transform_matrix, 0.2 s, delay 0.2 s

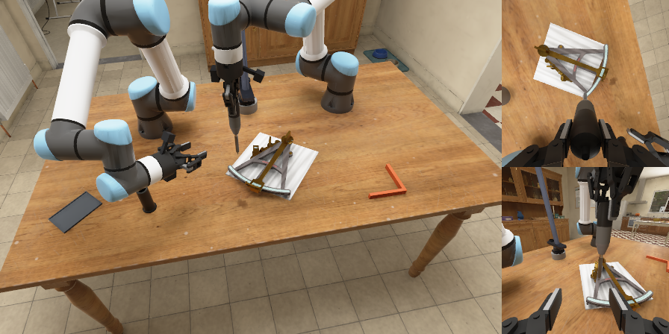R 477 -238 971, -64 72 -28, 74 67 1, 64. L 411 -97 1078, 0 1 -100, 95 -32 0, 37. Camera 1204 -166 1625, -69 10 -72, 17 98 -3
right matrix: -0.197 0.743 -0.639 0.477 0.201 0.669 0.716 -0.238 0.959 0.013 -0.281 0.971; gripper: 0.064
left matrix: 0.315 0.949 0.003 0.411 0.949 -0.315 0.011 -0.097 0.011 0.000 -1.000 1.078; gripper: 0.037

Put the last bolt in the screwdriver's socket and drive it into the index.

right matrix: -0.240 0.711 -0.661 0.484 0.234 0.703 0.671 -0.264 0.942 0.006 -0.336 1.032; gripper: 0.068
left matrix: 0.315 0.949 0.004 0.376 0.949 -0.315 0.009 -0.022 0.010 0.001 -1.000 1.073; gripper: 0.027
